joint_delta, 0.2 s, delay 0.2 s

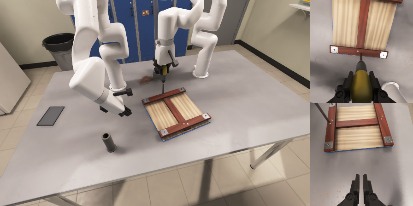R joints 0 -1 -8 138 38 58 -128, 445 -279 127, -5 54 -84, 100 9 -1, 8. L joints 52 -10 8 128 3 61 77, 265 -37 224, 0 -2 -100, 31 -95 2, 34. Camera 940 -231 658, -69 14 -71, 22 98 -2

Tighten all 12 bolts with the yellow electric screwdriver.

R500500500500500500500501 L501504502502500494503466
